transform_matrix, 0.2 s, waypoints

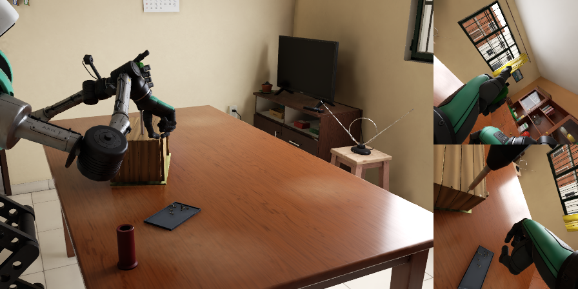R 523 -32 199, 4 -31 -95, 89 45 -11, 0, tips 18 36 106, 18 58 108, 6 43 74, -10 40 66, -21 39 60. L 519 77 388, 31 -92 24, -92 -35 -16, 0, tips 67 -95 79, 21 -38 82, 5 -29 71, -11 -30 71, -29 -43 75. Base. Camera 156 -1243 582, 39 87 -30, 91 -41 0
right matrix: -0.462 0.886 0.045 0.523 0.836 0.452 -0.312 -0.032 -0.297 -0.106 -0.949 0.199; gripper: 0.000; thumb: 0.018 0.036 0.106; index: 0.018 0.058 0.108; middle: 0.006 0.043 0.074; ring: -0.010 0.040 0.066; little: -0.021 0.039 0.060
left matrix: -0.230 -0.924 0.305 0.519 0.178 -0.348 -0.920 0.077 0.957 -0.157 0.245 0.388; gripper: 0.000; thumb: 0.067 -0.095 0.079; index: 0.021 -0.038 0.082; middle: 0.005 -0.029 0.071; ring: -0.011 -0.030 0.071; little: -0.029 -0.043 0.075
base: 0.000 0.000 0.000

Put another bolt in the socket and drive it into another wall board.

right matrix: -0.465 0.884 0.052 0.523 0.833 0.457 -0.311 -0.032 -0.298 -0.101 -0.949 0.199; thumb: 0.017 0.036 0.107; middle: 0.006 0.044 0.074
left matrix: -0.229 -0.925 0.305 0.519 0.172 -0.346 -0.922 0.077 0.958 -0.159 0.239 0.378; thumb: 0.063 -0.097 0.080; index: 0.021 -0.037 0.080; middle: 0.005 -0.031 0.067; ring: -0.011 -0.031 0.067
